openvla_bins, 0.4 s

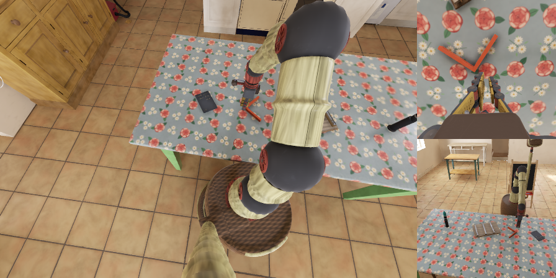R 207 -192 936, 2 41 91, -20 90 -39, 11. Base. Camera 1623, 0 -40 -91

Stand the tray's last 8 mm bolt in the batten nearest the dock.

54 121 133 129 101 68 22 128 128 128
